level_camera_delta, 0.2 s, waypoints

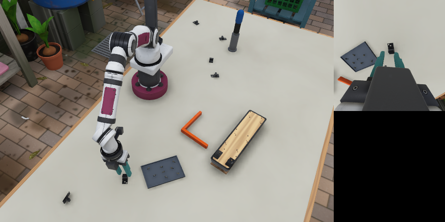R -150 957 489, 13 99 1, -96 13 26, 28. Camera 1764, 0 78 63, 100 -1 0

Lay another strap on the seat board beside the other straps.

R502510500498476512500
